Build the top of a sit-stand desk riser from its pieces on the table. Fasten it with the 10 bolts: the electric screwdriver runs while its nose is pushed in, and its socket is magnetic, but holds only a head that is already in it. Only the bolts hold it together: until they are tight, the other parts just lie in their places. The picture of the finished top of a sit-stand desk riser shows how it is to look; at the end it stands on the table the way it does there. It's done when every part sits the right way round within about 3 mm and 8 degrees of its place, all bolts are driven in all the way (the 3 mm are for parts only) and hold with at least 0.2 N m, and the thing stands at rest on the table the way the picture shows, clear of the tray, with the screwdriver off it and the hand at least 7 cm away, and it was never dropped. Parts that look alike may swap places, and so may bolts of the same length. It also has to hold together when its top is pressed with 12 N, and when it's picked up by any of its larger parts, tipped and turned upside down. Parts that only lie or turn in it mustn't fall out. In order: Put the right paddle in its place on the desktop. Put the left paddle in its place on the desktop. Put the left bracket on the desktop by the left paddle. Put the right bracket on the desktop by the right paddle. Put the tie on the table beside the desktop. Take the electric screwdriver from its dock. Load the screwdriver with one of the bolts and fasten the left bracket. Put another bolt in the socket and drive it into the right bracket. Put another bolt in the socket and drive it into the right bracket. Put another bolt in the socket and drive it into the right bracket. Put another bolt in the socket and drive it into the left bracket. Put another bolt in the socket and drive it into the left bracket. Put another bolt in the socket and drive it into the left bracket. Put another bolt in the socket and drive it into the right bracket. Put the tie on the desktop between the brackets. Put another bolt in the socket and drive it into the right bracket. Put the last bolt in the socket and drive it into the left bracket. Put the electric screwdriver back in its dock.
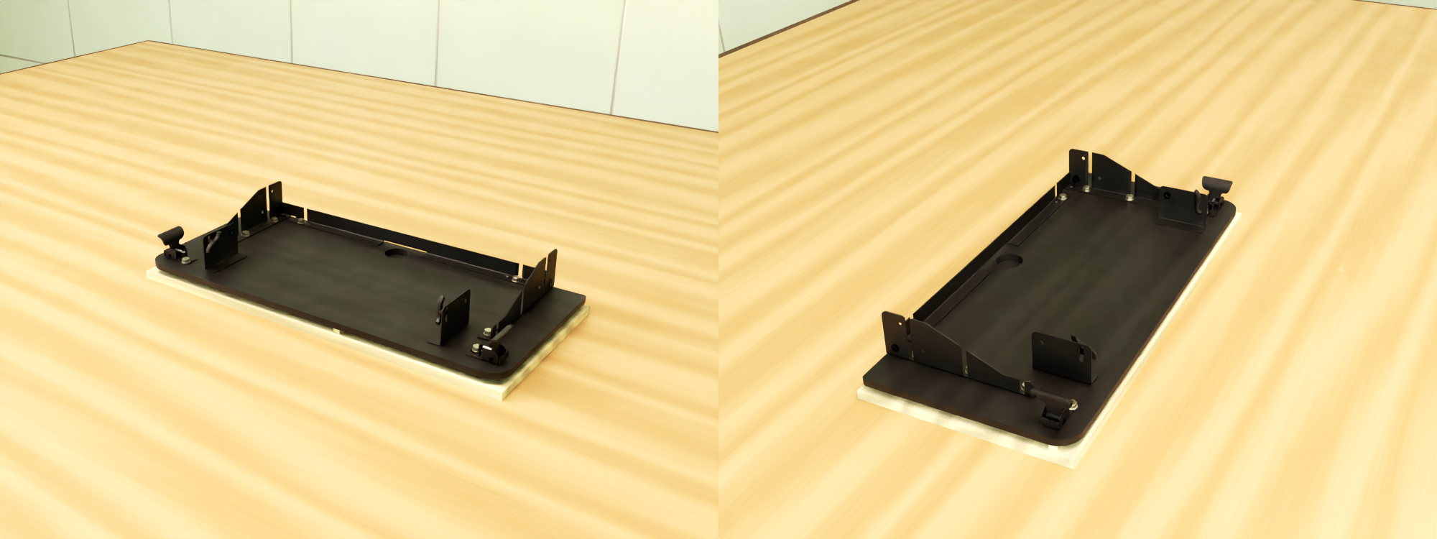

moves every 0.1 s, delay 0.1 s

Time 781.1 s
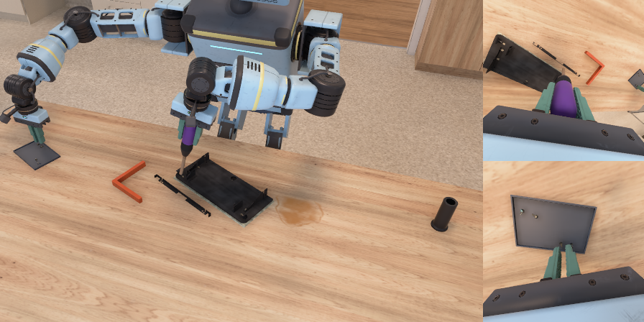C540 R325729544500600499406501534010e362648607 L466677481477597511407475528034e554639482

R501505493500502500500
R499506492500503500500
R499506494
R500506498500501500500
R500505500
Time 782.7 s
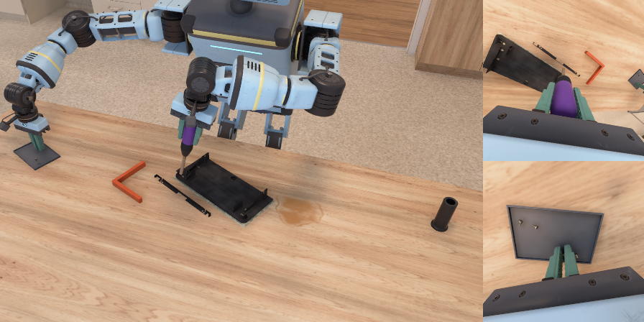C540 R325735540500600499408501538006e361650601 L466677481477597511407475528034e554639482

hold
hold
R500501500500500500496
hold
hold
R500501500500500500509
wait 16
R500498499
R499493499
R498491495
R496495489
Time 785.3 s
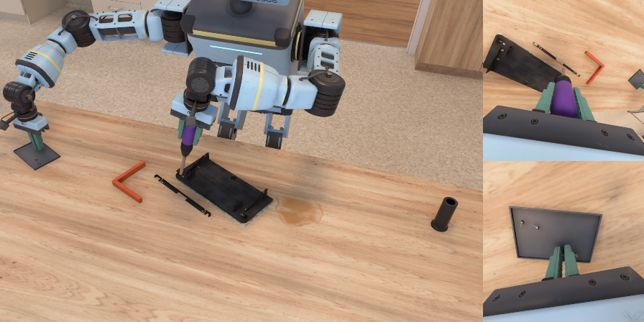C540 R324733540500600499408500538007e361649601 L466677481477597511407475528034e554639482

R495499486
R495503489
R497505494
R499504498499500500500
R499503500
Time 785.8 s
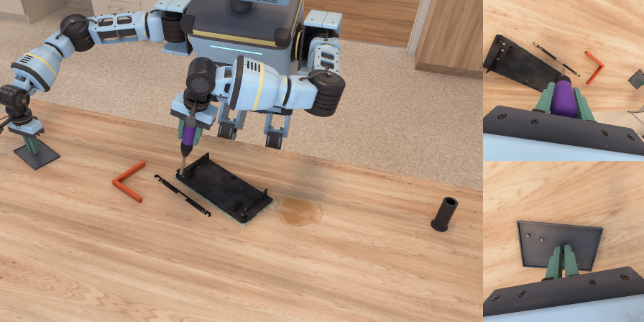C540 R322734534500600499408501538007e362650595 L466677481477597511407475528034e554639482

R499503500
hold
R501501500
hold
hold
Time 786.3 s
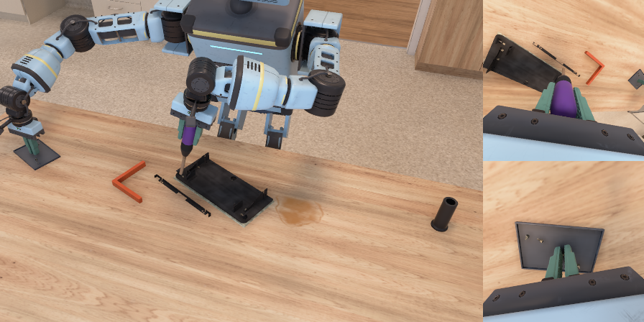C540 R322735534500600499408501538007e362651595 L466677481477597511407475528034e554639482

R500500500500500500515
R500500500500500500508
hold
R500500500500500500497
hold
hold
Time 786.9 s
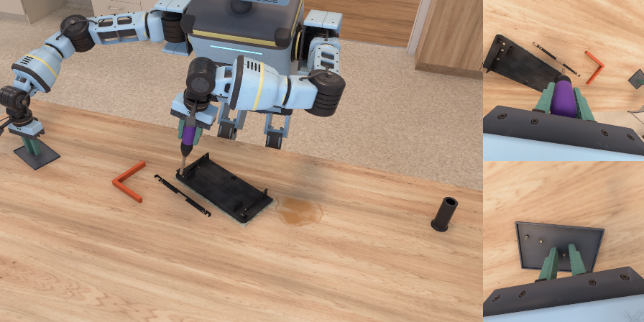C540 R322735534500600499408501538022e362651595 L466677481477597511407475528034e554639482

R500500500500500500509
hold
R500500500500500500497
hold
R500498500500500500497
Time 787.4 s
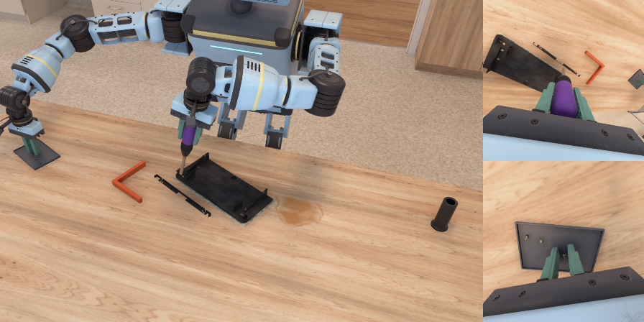C540 R322735534500600499408501538018e362651595 L466677481477597511407475528034e554639482

R500494500
R501491502501500500497
R502490507502500499500
R503491510
R504493511502500499500
